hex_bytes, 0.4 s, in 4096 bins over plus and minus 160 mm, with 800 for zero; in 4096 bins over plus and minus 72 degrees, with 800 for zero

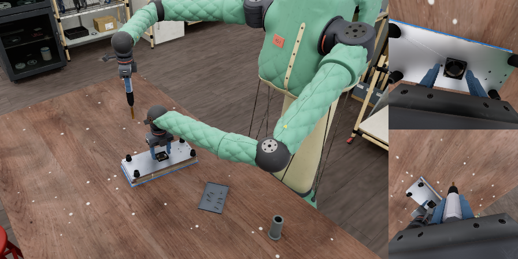R -290 763 1269, 0 100 0, -6 0 100, 29. L -148 1000 1091, 0 100 0, 88 0 48, 63. Base. Camera 1061, 0 62 78, 100 0 0

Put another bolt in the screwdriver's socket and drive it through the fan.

7E77DE7F0800800800D3E71783E620800800800CB3800800800
